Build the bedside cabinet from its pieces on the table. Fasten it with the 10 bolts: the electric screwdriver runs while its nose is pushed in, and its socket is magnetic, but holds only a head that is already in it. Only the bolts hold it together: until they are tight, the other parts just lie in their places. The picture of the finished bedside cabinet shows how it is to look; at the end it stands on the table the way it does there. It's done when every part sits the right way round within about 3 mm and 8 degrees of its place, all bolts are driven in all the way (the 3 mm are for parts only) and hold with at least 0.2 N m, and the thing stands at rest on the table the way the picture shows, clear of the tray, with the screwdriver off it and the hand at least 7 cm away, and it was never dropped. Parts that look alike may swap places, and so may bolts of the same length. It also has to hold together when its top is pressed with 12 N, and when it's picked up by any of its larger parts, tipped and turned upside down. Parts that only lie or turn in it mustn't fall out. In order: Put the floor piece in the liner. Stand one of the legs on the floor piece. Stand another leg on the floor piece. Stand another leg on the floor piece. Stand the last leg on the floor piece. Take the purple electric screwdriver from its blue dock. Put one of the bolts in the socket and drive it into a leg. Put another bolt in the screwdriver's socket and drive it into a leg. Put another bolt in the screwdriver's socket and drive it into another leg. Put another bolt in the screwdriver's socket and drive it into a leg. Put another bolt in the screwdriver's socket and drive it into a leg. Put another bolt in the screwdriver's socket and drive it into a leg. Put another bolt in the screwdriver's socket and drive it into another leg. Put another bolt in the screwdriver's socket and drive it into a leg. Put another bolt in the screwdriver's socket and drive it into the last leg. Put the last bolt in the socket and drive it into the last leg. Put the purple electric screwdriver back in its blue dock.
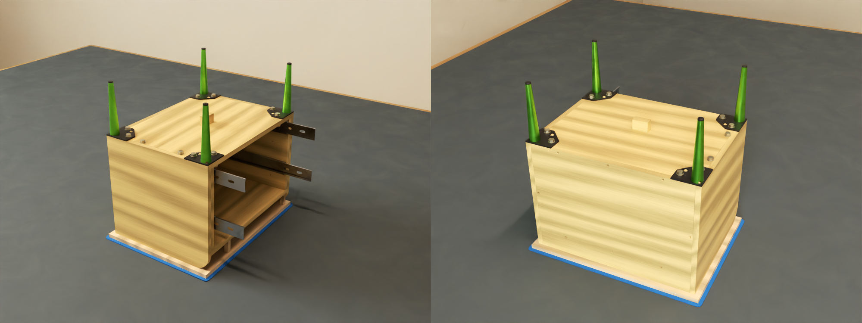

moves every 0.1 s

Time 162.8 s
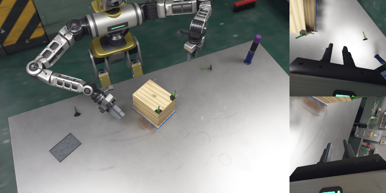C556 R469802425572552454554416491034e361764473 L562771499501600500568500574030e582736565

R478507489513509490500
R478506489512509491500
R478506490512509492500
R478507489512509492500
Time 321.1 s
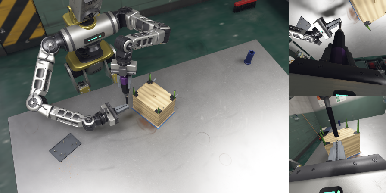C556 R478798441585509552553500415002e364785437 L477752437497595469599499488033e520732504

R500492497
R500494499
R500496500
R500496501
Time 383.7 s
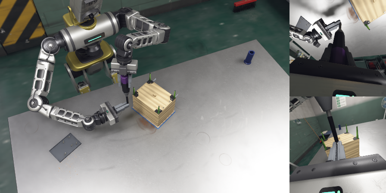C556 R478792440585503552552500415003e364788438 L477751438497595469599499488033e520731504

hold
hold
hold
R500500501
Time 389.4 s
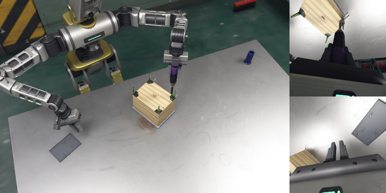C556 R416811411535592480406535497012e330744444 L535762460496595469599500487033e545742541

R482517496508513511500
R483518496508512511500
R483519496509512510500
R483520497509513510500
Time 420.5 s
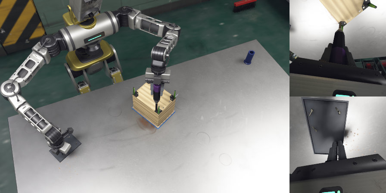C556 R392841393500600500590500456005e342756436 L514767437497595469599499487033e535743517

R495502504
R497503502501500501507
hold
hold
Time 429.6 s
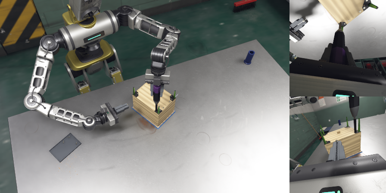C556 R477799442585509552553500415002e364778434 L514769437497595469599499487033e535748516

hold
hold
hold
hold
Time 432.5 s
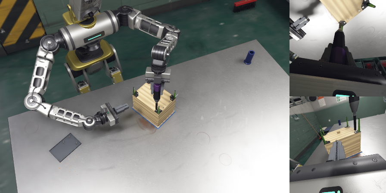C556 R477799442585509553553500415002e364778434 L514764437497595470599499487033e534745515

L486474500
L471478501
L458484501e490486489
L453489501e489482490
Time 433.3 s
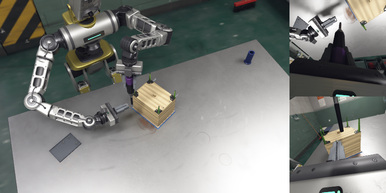C556 R477799442585509552553500415002e364778434 L481753437497595470599499488033e523735504

L480495501e493487497
L490497501e497490501
hold
L499498500
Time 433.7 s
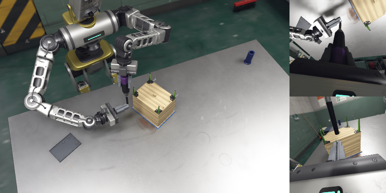C556 R477799442585509553553500415002e364778434 L477752437497595470599499487033e521731504

hold
hold
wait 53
R500499500500500500508
R501495498
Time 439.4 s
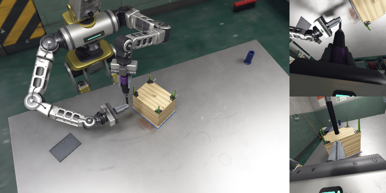C556 R477799442585509553553500415002e364778434 L477752437497595470599499487033e521730504

R501490496
R501491496
R500493497
R500494499
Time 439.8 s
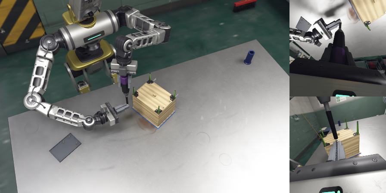C556 R478796441585509552553500415002e364777434 L477752437497595470599499487033e521731504

R500495500
R500496500
R500495500
R500494500
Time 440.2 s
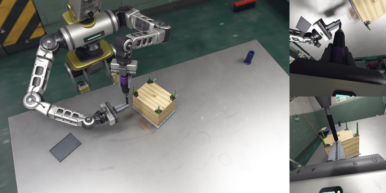C556 R478794440585509552553500415002e364776433 L477752437497595469599499487033e521730504

R501493501e500495499
R501493501502500497500
R501493501504500494500
R501495500504500494500
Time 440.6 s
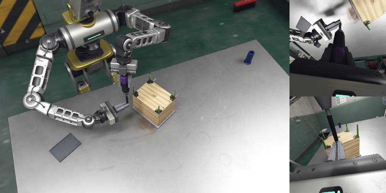C556 R478793441585507553553501415003e364776434 L477751438497595469599499487033e521730504

R501495500502500495500 L500503500
R500496500501500497500
hold
hold
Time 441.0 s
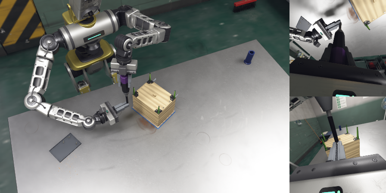C556 R478792440585501553553500415003e364778434 L477751438497595469599499488033e521730504

R500498501
R500501501
R501503501
R500503500
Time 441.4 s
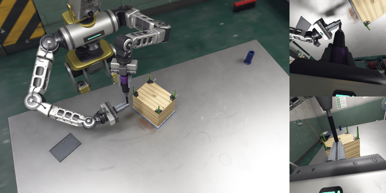C556 R478793441585501553553500415002e364778435 L477751438497595470599499488033e521730504

hold
hold
hold
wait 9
R500499500500500500514
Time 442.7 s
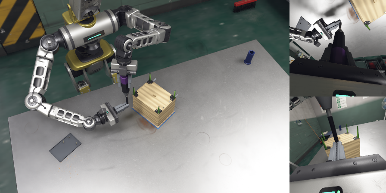C556 R478793441585501553553500415002e364779435 L477752437497595470599499487033e521730504

R500499500500500500510
hold
hold
R499502500
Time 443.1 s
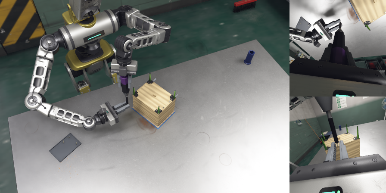C556 R478793441585501553553500415012e364779435 L477752437497595470599499487033e521730504

R495505498
R490507494501501501500 L500495501
R482504489502503503500 L501485501
R478500487503506506500 L502473505e497483504
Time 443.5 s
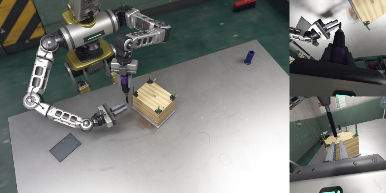C556 R474795438586502551551503414012e361778435 L477749438497595470599499487033e521729504

R481498489505509509500 L504466513e501473512
R485497491506511511500 L508465523e508469522
R487497492507512512500 L513473535e517477530
R487499492507512513500 L516488542e523489534
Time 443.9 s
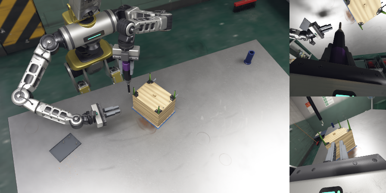C556 R466794433592512537534518408012e349771436 L480736448497595469599499487033e524718512

R486499492507512512500 L516510541
R485499492506512512500 L514528536
R485500492506512512500 L510538528
R485501491507512512500 L507540519e518521520
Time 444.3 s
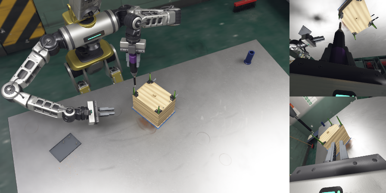C556 R460794430594527521512531406012e341761438 L487746463497595469599499487033e536724525

R483502491507512512500e489469502 L504536511
R482502492507512513500 L501529505
R483502492507512513500 L500520502
R483504492507512512500 L500512501
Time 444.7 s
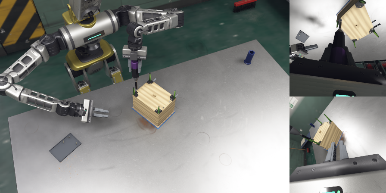C556 R452795426590543507487542410012e337747439 L488760466497595469599499487033e540730529

R482505492507511512500e498470504 L500506500
R481506492507511513500e499470504 L500503501
R480506491507512513500e501471504
R480506492507513513500e500477504 L500499500
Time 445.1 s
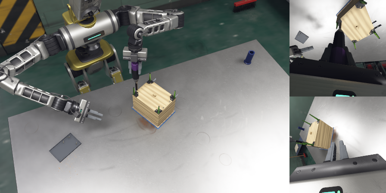C556 R445796423582557498467546417012e336734441 L488762466497595470599499487033e540731530

R480509492507513513500e498488505
R480510491506512512500
R481510491506512512500
R481510492507513513500e497503501
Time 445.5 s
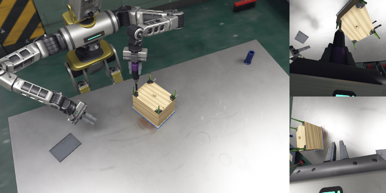C556 R435801419567573489441544432012e335730443 L488762466497595470599499487033e540732529

R480512493507513513500e497508499
R480513493507512512500e498509499
R481513494507512512500e501508498
R481514495507512512500e502509497
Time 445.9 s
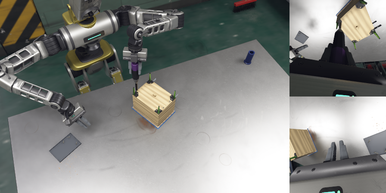C556 R426807416549586487422537450012e334734442 L488762466497595470599499487033e540732529

R481515494506512512500e503508496
R480517494506512512500e505509494
R481518495507512513500e507509493
R482519495507512513500e509509493
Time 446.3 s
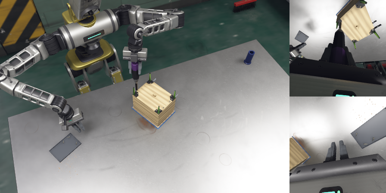C556 R417814413530595489408525470012e336738440 L488762466497595469599499487033e540731530

R483520495507512512500e510512493
R483521495506512512500
R483523496506512512500
R484524497506511511500
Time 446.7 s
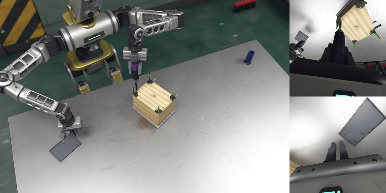C556 R410823411510599495401509490012e341741436 L488762466497595470599499487033e540732529

R487525498505509509500
R492523499503506506500
R496515499502503503500
R499507499
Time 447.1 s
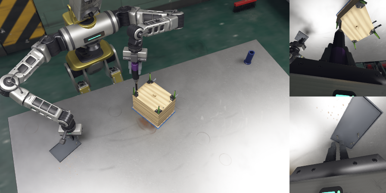C556 R405833410500600501400500500012e346744434 L488762466497595470599499487033e540732529

R500502500
hold
hold
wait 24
R500501500
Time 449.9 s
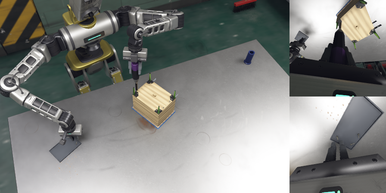C556 R405833410500600501400500500012e347744433 L488762466497595470599499487033e540732529

R500507499 L500502501
R500513498e502512499 L499505502
R500514498500501500500 L500505501e501503501
R499511499e502508499 L500502500
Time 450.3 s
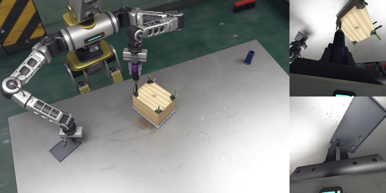C556 R406838409500600501400500501012e348747433 L488764466497595469599499487033e540734530

R500508499 L500501501e502499501
R499509500e501506499 L500502501
R501504499499500500500 L500503500
R499502501500500501495 L500505501
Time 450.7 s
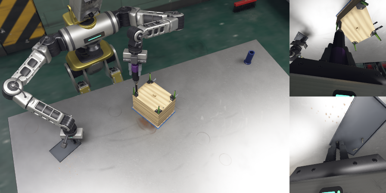C556 R405841409500600500400500501012e348749433 L488766467497595469599499487033e541735530

R500500500500500500500 L500502500
L500503500
R497501497
R494501494 L500500501
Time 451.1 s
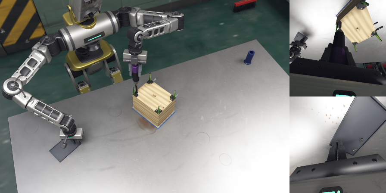C556 R405840408500600500400500500004e348749433 L488767467497595469599499487033e541735530

R494502495
R497502498500500500507
hold
hold
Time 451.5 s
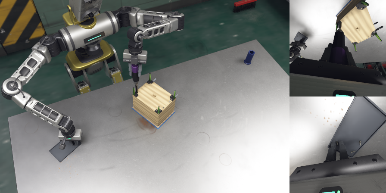C556 R404841408500600500400500500011e347749433 L488767467497595469599499487033e541735530

hold
hold
R500500502
R500501505
R500503504
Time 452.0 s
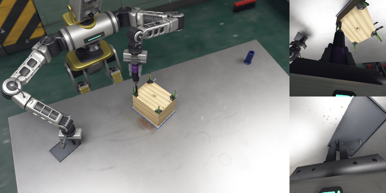C556 R404841409500600500400500500011e347749433 L488767467497595469599499487033e541735530

R500504502
R500503501
hold
hold
R500501500500500500489
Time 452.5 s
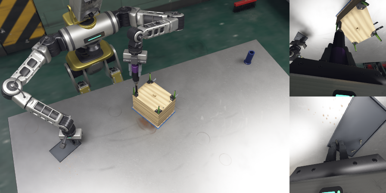C556 R404842409500600500400500500011e347749433 L488767467497595469599499487033e541735530

hold
hold
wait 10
L500501500
L500502500
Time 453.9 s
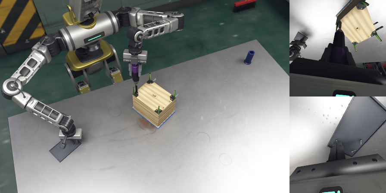C556 R404842409500600500400500500001e347749433 L488767467497595469599499487033e541735530

L500503500
hold
hold
L500502500
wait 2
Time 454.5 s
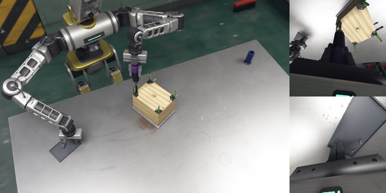C556 R404842409500600500400500500001e347749433 L488767467497595469599499487033e541735530

hold
L500503500e501506498
R500493500
R502482500499499499500
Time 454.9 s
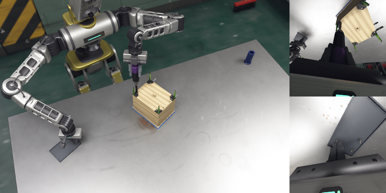C556 R404841409500600500400500500001e347749433 L488767467497595469599499487033e541737529

R508479501497495495500
R513483503495490491500
R516488504494488489500 L500503500
R517491504494488489500
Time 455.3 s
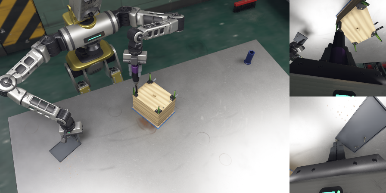C556 R410833411514599493402513485001e342747436 L488767467497595469599499487033e541737529

R517493505494488489500
R518493506494487488500
R518492505494487488500
R518492505494488489500
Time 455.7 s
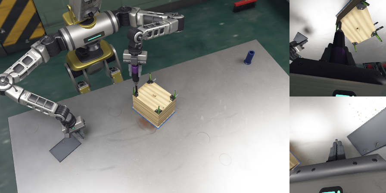C556 R418830413533594488411527464002e337748438 L488768467497595469599499487033e541737529

R518491506494488489500
R519491506493488488500
R519491507493488488500
R519491507494488489500
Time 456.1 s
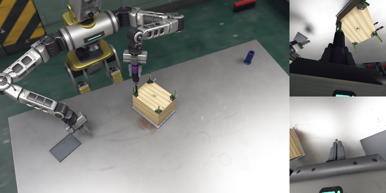C556 R426826416551585487425537445002e335749440 L488768467497595469599499487033e541737529

R520490508494487489500
R520490508494487488500e500499500
R519490507494488488500
R519490508494488489500 L500503500
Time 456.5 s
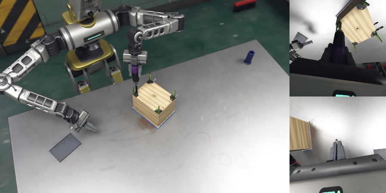C556 R435821419567574491444542429002e335749440 L488768467497595469599499487033e541736529

R520490509494487489500
R520489508494487488500
R518490508494488488500
R518490508493488489500
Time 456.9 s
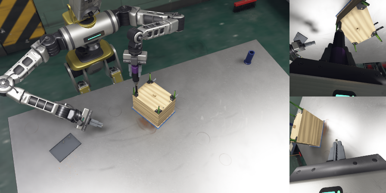C556 R443817423580560499467543416002e336752440 L488768466497595469599499487033e541736529

R519490509493487489500
R519490510494487488500
R518489509494488488500
R518488509493488488500 L500503501
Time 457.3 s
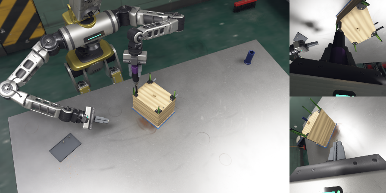C556 R452812427588546510491538408002e338761440 L488768466497595469599499487033e541736529

R517489509493487488500
R516490509493487489500
R516490509493488489500
R516491509494488488500 L500503500
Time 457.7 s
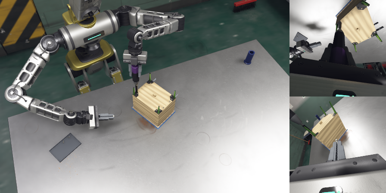C556 R459807431592531524515528405002e342771440 L488768467497595469599499487033e541736530

R515491509494488488500
R514491508493488488500
R514491508493487488500
R514491509494487489500
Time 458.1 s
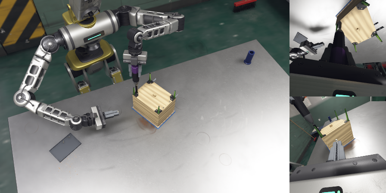C556 R466803435590517540538514408002e349779440 L488768467497595469599499487033e541736529

R515491510494488489500
R517492511494489489500
R521494513496492492500e524507495
R523497514498495497500
